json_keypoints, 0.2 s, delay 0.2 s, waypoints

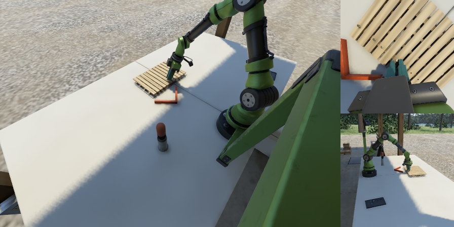R 471 -35 806, 23 27 -94, 77 -64 1, 11. Camera 29 445 1297, 40 -44 -80, -74 -67 0
{"arm": {"points": [443.4, -66.7, 918.2, 458.6, -25.0, 805.7, 482.6, -44.8, 805.9]}}

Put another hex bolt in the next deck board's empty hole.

{"arm": {"points": [444.0, -67.3, 923.6, 458.6, -26.4, 810.7, 482.5, -46.3, 810.9]}}
